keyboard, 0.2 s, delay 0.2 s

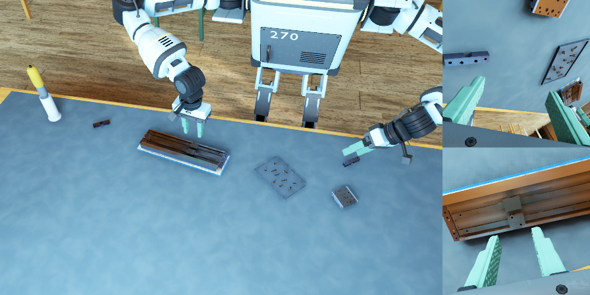R -101 915 845, -1 100 -2, -93 0 37, 39. L 409 918 756, -63 76 13, -73 -53 -43, 77. Base. Camera 1013, -1 76 65, 100 1 0

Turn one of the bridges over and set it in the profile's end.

L> d6 f10 w8 k2 q1 l11
